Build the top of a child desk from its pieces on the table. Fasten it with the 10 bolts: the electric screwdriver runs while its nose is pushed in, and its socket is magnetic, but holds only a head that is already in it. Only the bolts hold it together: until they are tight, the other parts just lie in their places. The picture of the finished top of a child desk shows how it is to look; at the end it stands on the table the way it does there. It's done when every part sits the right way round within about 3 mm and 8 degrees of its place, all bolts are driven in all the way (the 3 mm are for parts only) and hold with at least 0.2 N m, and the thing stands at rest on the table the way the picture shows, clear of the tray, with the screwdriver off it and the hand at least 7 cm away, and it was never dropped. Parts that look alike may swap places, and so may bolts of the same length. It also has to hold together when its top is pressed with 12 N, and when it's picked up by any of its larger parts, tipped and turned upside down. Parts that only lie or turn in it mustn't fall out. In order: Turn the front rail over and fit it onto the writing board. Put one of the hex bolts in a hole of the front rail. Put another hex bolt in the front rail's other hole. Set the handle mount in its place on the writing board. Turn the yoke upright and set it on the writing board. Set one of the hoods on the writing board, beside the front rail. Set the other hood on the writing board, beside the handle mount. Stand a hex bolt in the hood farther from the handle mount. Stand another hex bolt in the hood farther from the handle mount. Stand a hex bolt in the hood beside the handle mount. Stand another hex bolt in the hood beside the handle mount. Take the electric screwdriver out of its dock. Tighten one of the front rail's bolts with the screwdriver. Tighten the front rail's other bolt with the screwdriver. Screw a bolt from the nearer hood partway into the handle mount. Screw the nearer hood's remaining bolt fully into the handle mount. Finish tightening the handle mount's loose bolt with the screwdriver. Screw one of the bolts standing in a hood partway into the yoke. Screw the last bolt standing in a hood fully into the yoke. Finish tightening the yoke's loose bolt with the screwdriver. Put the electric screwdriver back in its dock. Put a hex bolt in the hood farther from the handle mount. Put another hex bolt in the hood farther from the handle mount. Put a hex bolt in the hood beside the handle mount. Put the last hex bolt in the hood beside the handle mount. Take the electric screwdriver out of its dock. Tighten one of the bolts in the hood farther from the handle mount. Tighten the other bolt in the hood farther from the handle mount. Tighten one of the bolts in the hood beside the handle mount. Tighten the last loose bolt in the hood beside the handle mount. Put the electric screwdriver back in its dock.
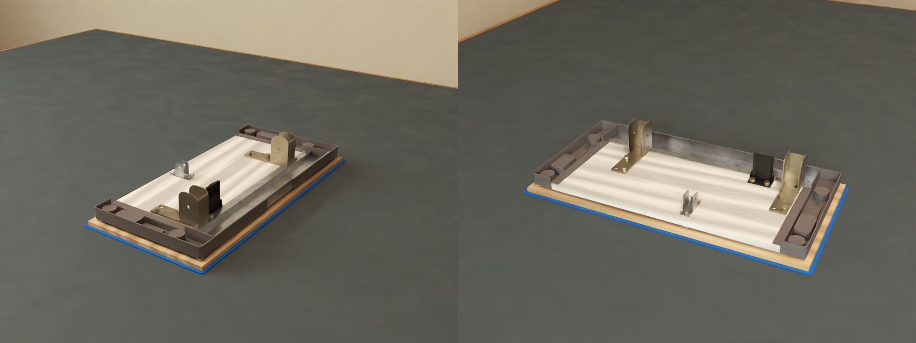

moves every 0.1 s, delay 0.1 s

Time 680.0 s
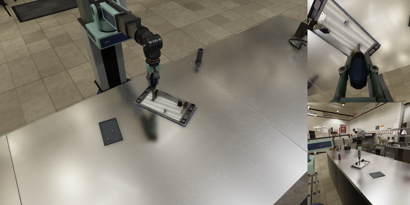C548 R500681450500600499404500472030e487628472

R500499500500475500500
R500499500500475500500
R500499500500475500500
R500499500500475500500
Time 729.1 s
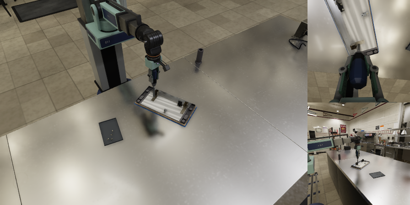C548 R501680456500600500427500431030e488626477

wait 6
R500498500
R500496500
R500492500
R500487501
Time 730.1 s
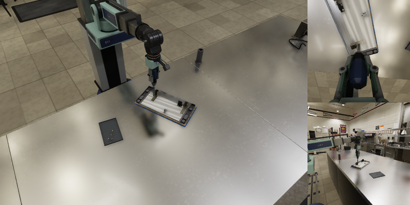C548 R501678456500600499427500431030e488625477

R500485501
R500486500
R500490500
hold
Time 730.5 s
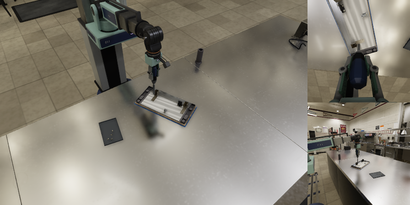C548 R501674456500600499427500431030e488622477

R499497500
hold
hold
R500499500
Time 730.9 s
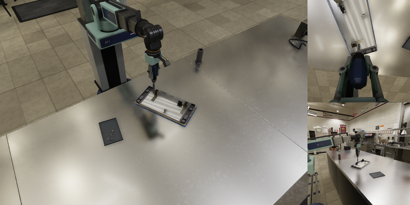C548 R501674456500600500427500431030e488621477

hold
hold
hold
hold
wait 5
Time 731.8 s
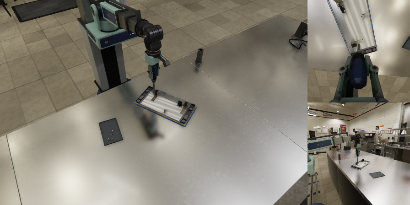C548 R501674456500600500427500431030e488621477

hold
hold
hold
hold
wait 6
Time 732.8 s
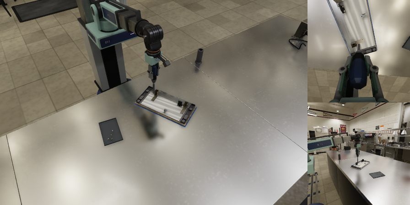C548 R501674456500600500427500431030e488621477

hold
hold
hold
hold
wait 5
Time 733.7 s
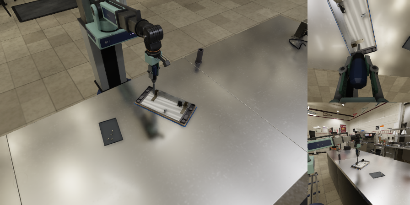C548 R501674456500600500427500431030e488621477

hold
hold
hold
hold
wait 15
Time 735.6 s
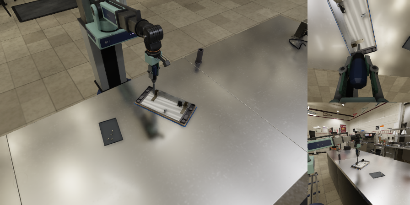C548 R501674456500600500427500431030e488621477

hold
hold
hold
hold
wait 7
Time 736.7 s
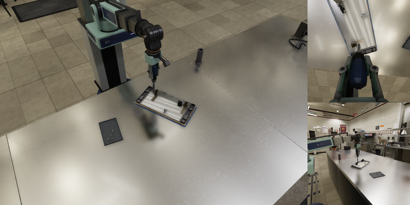C548 R501674456500600500427500431030e488621477

hold
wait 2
R502499497
R506498493
R511498486500499500500
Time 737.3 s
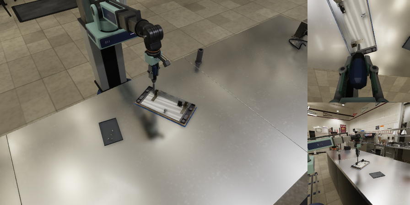C548 R501674455500600499427500431030e488621476

R516497479
R522497471
R527496465
R529497462
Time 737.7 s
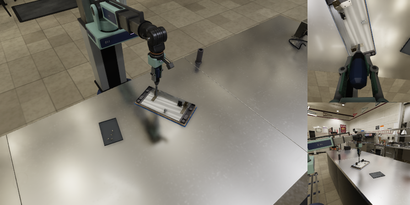C548 R508673447500600500428500431030e495620468

R528497463
R523499469
R519500476
R513501484
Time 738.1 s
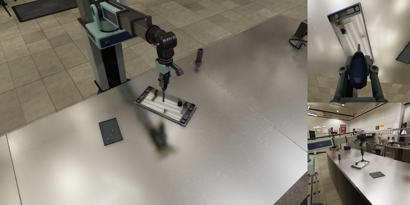C548 R516672436500600500428500431030e503620456

R508501490
hold
hold
hold
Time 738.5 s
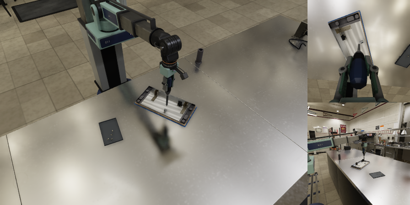C548 R519673433500600500428500431030e505620454

hold
hold
hold
hold
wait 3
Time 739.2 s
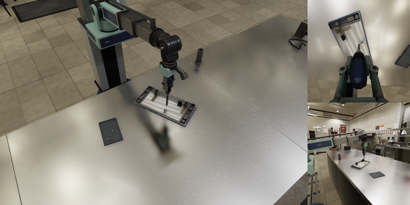C548 R519673433500600500428500431030e505620454

hold
hold
hold
hold
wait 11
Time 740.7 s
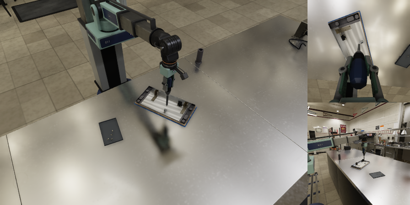C548 R519673433500600500428500431030e505620454

hold
hold
hold
hold
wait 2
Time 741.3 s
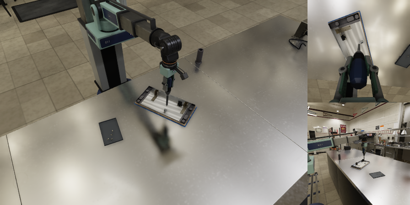C548 R519673433500600500428500431030e505620454

hold
hold
hold
hold
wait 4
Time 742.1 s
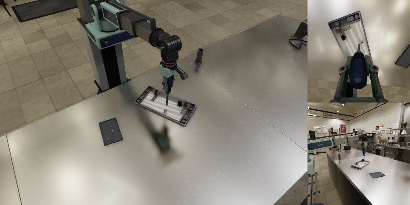C548 R519673433500600500428500431030e505620454

hold
hold
hold
hold
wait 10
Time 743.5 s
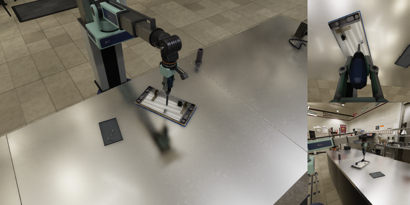C548 R519673433500600500428500431030e505620454

hold
hold
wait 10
R500502499
R499506498
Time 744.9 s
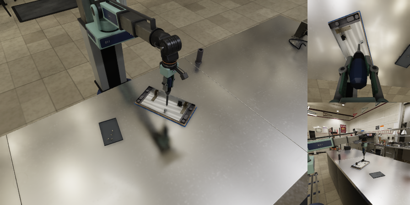C548 R519673433500600500428500431030e505620454

R499511498
R499513499
R500512499
R500509499
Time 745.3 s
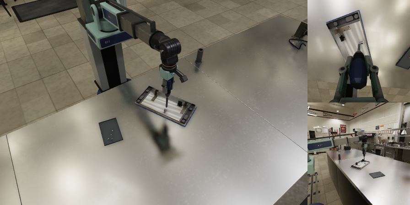C548 R518677433500600500428500431030e505624454

R500507499
R499504499
R499502499
hold
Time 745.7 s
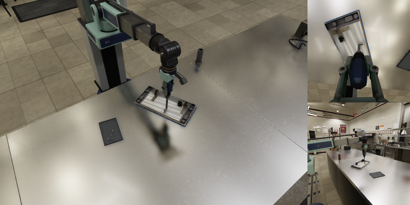C548 R518679432500600500428500431030e505626453

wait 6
R500501500
R500503500
R500506500
R500506500
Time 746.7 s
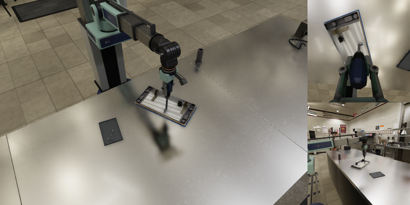C548 R518680432500600500428500431030e505627453

R500505500
hold
R500499500
hold
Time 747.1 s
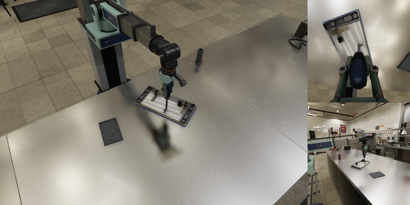C548 R518682432500600500428500431030e505628453

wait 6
R500500500
R500500501
R501500501
hold
hold
hold
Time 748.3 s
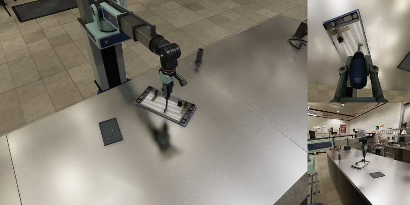C548 R518682432500600499428499431030e505628453

hold
hold
hold
hold
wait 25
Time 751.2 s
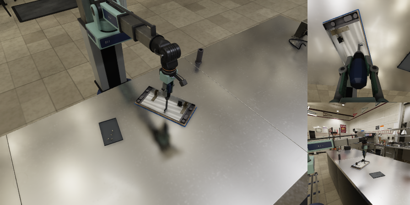C548 R518682432500600499428499431030e505628453

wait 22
R500501500
R499502499
R499504499
R499505499
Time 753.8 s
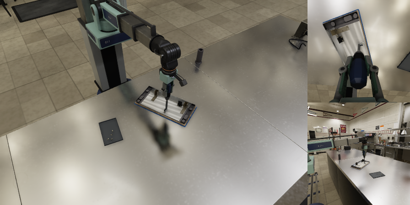C548 R518682432500600499428499431030e505628453

hold
R500504500
hold
hold
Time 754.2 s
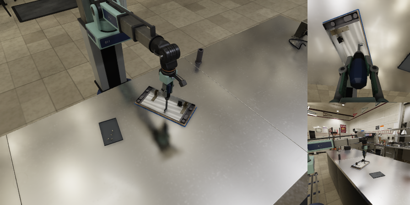C548 R518682432500600499428500431030e504628453

hold
hold
hold
hold
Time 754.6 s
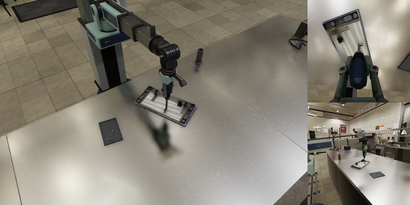C548 R518682432500600499428500431030e504628453

hold
hold
R500504500
hold
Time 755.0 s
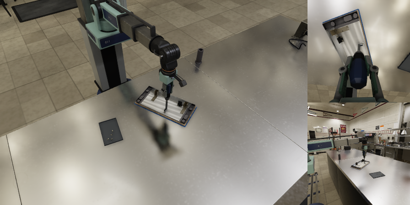C548 R518682432500600499428500431030e504628453

hold
hold
hold
hold
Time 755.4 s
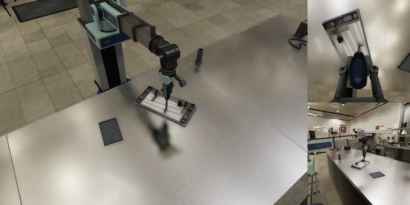C548 R518683432500600499428500431030e504628453

R500502500
R500501500
R500500500
R500499500
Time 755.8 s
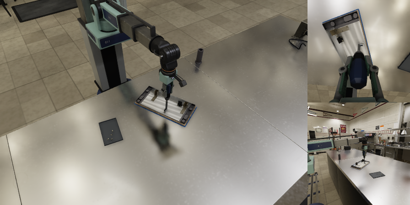C548 R518682432500600499428500431030e504628453

R500499500
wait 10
R500501500
R500504500
R500506500
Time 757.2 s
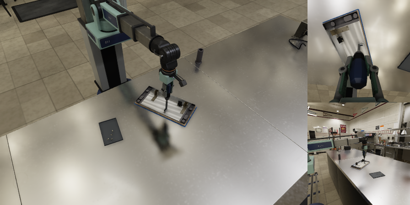C548 R518682432500600499428500431030e504628453

R500507500
R500507500
hold
hold
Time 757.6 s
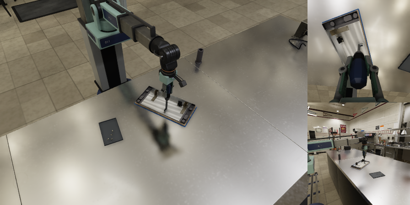C548 R518683432500600499428500431030e504629453

hold
hold
R500505500
hold
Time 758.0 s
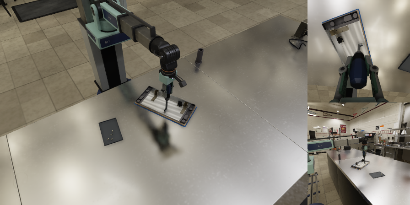C548 R518683432500600499428500431030e504629453

hold
R500505499
hold
hold
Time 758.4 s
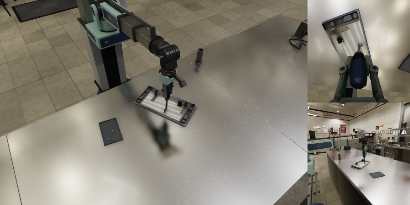C548 R518683432500600499428500431030e504629453

R500505500
hold
R500505500
hold
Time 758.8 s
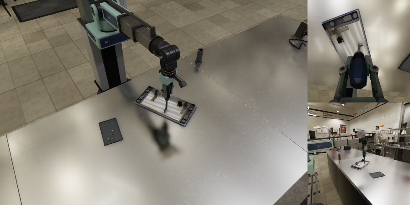C548 R518684432500600499428500431030e504629453

hold
hold
hold
R501504500
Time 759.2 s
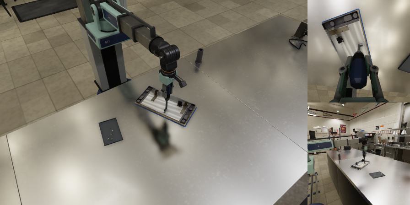C548 R518684432500600499428500430030e504629453

R501501500
R500499500
R500498500
R500498500
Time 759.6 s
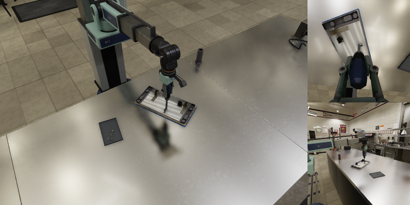C548 R518683432500600499428500431030e504628453

hold
hold
hold
hold
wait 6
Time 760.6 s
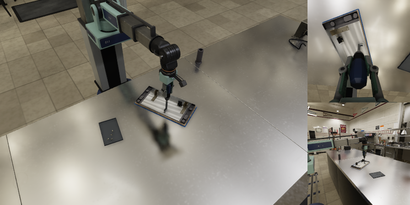C548 R518683432500600499428500431030e504628453

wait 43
R500498500
R500496500
R500494500
R500489499
R499486498
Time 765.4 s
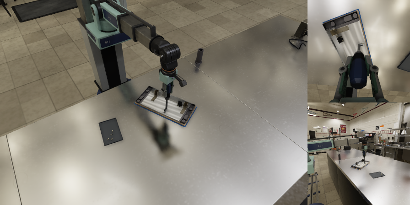C548 R518681432500600500428500431030e504627453

R497484494
R495484492
R494485490
R493488490
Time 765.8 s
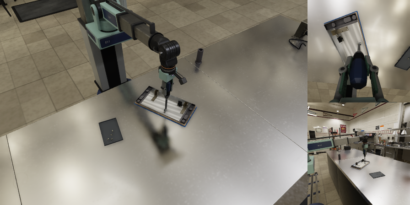C548 R517676429500600500428500431030e504623451

R494491491
R495495493
hold
R499499498
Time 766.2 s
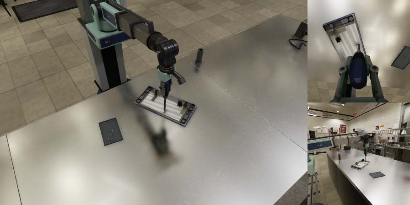C548 R515674427500600500428500431030e502621448

hold
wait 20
R500503501
R500506501
R500511501500501500500
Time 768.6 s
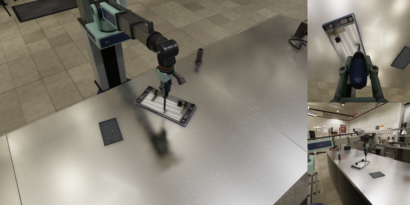C548 R515675427500600500428500431030e502622448

R500513501
R500512501
R500509501
R500506502
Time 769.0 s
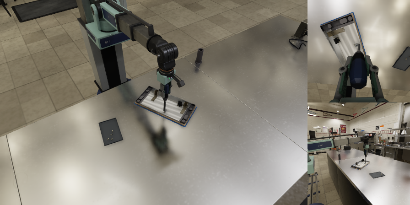C548 R515679427500600500427500431030e502625449

R501504502
hold
hold
hold
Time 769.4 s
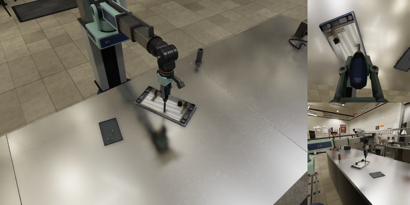C548 R515681428500600500427500431030e502627449

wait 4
R500500500
R500501500
R500502500
R500503500
R499503500
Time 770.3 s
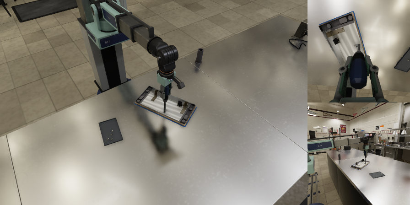C548 R515681428500600500427500431030e502627449

R499504500
R500504500
R500506500
R500507500
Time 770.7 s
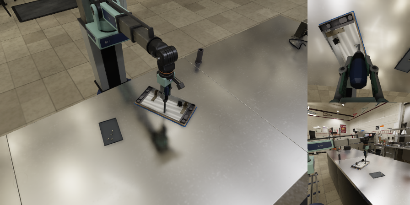C548 R515682428500600500427500431030e502628449

R500508500
hold
R500506500
hold
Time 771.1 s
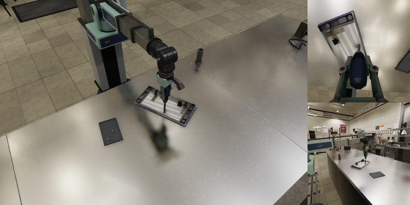C548 R515683428501600499427500431030e502629449

hold
R500505500
hold
hold
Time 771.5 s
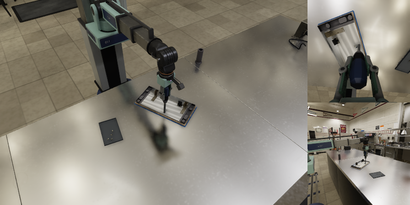C548 R515683428501600499427500431030e502629449

hold
R500505500
hold
hold
